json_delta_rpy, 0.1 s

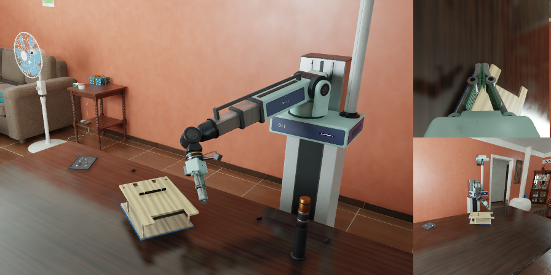R 708 -116 116, 42 56 -72, 85 3 52, 0. Base. Camera 1734 568 792, -78 -52 -35, -56 83 3

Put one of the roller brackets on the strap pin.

{"arm": {"position": {"x": 2.3, "y": -9.1, "z": -0.3}, "rotation": {"roll": 2.7, "pitch": 4.8, "yaw": -4.2}}}
